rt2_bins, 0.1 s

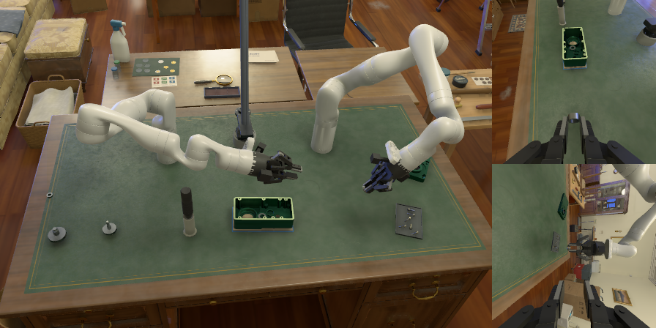R 491 85 315, 4 94 -33, 1 33 95, 28. L 488 365 215, -9 -55 -83, -98 17 0, 16. Camera 1457 -208 1349, -70 10 -71, 12 99 2

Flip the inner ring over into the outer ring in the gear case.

0 123 137 127 130 128 129 171 126 121 135 114 131 132 221
